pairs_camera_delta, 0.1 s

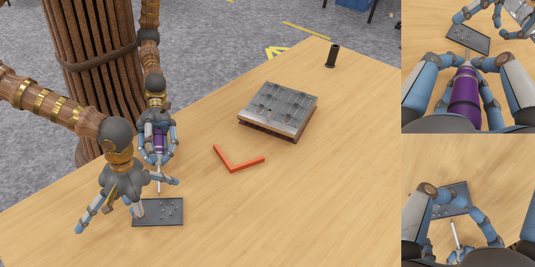R -196 209 972, -1 73 68, -55 -57 61, 13, tips 0 -16 163, 146 0 158, 0 16 162, -146 0 158. L -139 85 1110, 8 92 -38, -33 -34 -88, 20, tips 0 20 177, 23 0 177, 1 -19 177, -17 0 178. Base. Camera 1630, 0 -74 -68

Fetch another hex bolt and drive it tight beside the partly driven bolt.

R: position x=+0 y=+0 z=+0 grip=-1 thumb thumb_x=+0 thumb_y=+1 thumb_z=+0 index index_x=+0 index_y=+0 index_z=+0 middle middle_x=+0 middle_y=+0 middle_z=+0 ring ring_x=+0 ring_y=+0 ring_z=+0 | L: position x=-1 y=-10 z=+4 rotation rx=+0.4 ry=+0.1 rz=-0.2 grip=-15 thumb thumb_x=+3 thumb_y=-18 thumb_z=-11 index index_x=-34 index_y=+2 index_z=-23 middle middle_x=+4 middle_y=+24 middle_z=-15 ring ring_x=+18 ring_y=-1 ring_z=-11 | base forward=+0 left=+0 turn_left=+0.0
